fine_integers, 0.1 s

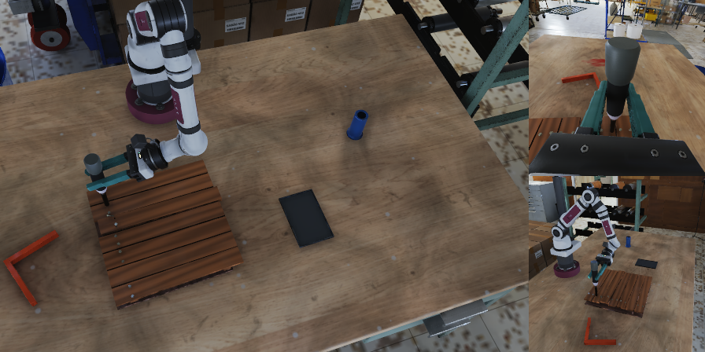R 323 -207 169, -6 -95 -32, -100 6 0, 29. Camera 1003 -117 1210, -47 24 -85, 32 94 8
32263,-20693,16910,13898,-14742,9971,2914

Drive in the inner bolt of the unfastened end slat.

32269,-20685,17051,13887,-14736,9970,0
